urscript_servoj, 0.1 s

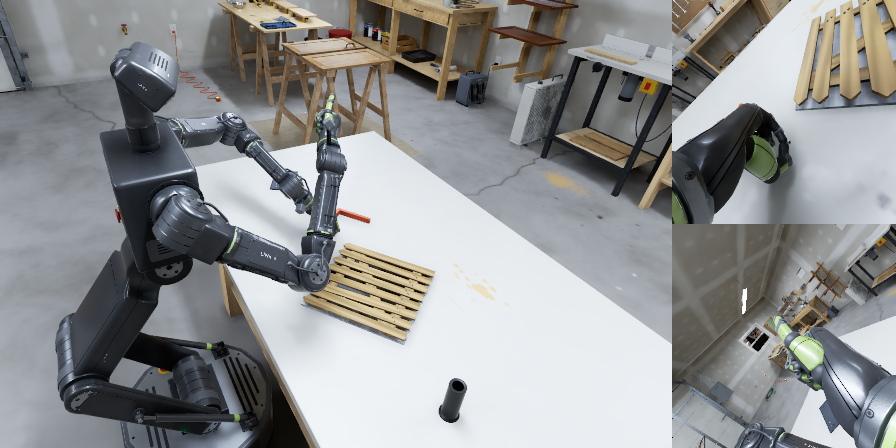R joints 51 13 -36 101 77 -33 65, 493 106 438, -26 96 11, 96 24 15, 0, tips 67 94 79, 22 35 66, 6 32 58, -12 29 54, -27 35 68. L joints 76 30 -107 94 35 -42 74, 523 46 9, 0 -10 -99, -93 35 -4, 0, tips 17 -40 106, 19 -53 108, 6 -44 69, -10 -41 61, -21 -40 55. Torso joints 396. Base. Camera -54 -1002 942, 41 70 -59, 88 -48 4
servoj([0.8833, 0.2299, -0.6314, 1.7665, 1.3404, -0.5757, 1.1404]) # right
rq_move(255) # right
set_thumb([0.067, 0.094, 0.079]) # right
set_index([0.022, 0.035, 0.066]) # right
set_middle([0.006, 0.032, 0.058]) # right
set_ring([-0.012, 0.029, 0.054]) # right
set_little([-0.027, 0.035, 0.068]) # right
servoj([1.3181, 0.5209, -1.8695, 1.6416, 0.6138, -0.7397, 1.2947]) # left
rq_move(255) # left
set_thumb([0.017, -0.040, 0.106]) # left
set_index([0.019, -0.053, 0.108]) # left
set_middle([0.006, -0.044, 0.069]) # left
set_ring([-0.010, -0.041, 0.061]) # left
set_little([-0.021, -0.040, 0.055]) # left
set_torso([0.396])
set_base([0.000, 0.000, 0.0000])

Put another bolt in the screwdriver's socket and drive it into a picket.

servoj([0.8867, 0.2310, -0.6323, 1.7672, 1.3377, -0.5791, 1.1431]) # right
rq_move(254) # right
set_thumb([0.065, 0.095, 0.079]) # right
set_index([0.022, 0.038, 0.061]) # right
set_middle([0.005, 0.036, 0.056]) # right
set_ring([-0.012, 0.031, 0.050]) # right
set_little([-0.027, 0.036, 0.065]) # right
servoj([1.2977, 0.6063, -1.8455, 1.6563, 0.6446, -0.5694, 1.2616]) # left
set_thumb([0.018, -0.041, 0.105]) # left
set_index([0.019, -0.052, 0.107]) # left
set_base([0.000, 0.000, -0.0001])
